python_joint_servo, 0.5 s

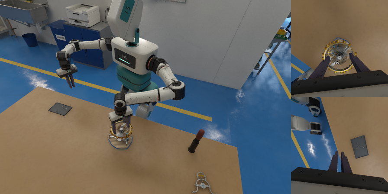R joints 72 57 -64 108 -96 103 -38, 439 -291 153, 0 0 -100, 100 -9 0, 12. L joints 106 53 -113 104 -82 78 118, 457 268 127, 0 -1 -100, 94 -34 0, 83. Torso joints 330. Base. Camera 851 700 954, -60 -41 -68, -62 78 7
right.servo_j([1.257, 1.002, -1.119, 1.880, -1.680, 1.796, -0.656])
right.gripper.move(0.012)
left.servo_j([1.851, 0.922, -1.964, 1.811, -1.438, 1.365, 2.067])
left.gripper.move(0.083)
torso.move(0.330)
base.move(0.000, 0.000, 0.000)

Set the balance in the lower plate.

right.servo_j([1.257, 1.003, -1.118, 1.881, -1.679, 1.795, -0.656])
left.servo_j([1.764, 0.888, -1.989, 1.800, -1.504, 1.278, 2.152])
left.gripper.move(0.100)
